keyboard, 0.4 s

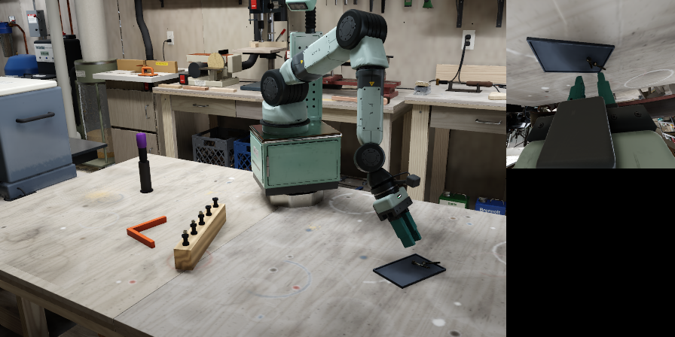R 370 556 1116, 42 84 -34, 63 0 78, 27. Camera 627, -1 31 95, 100 3 0

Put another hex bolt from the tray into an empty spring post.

> d2 f17 k1 q1 l1
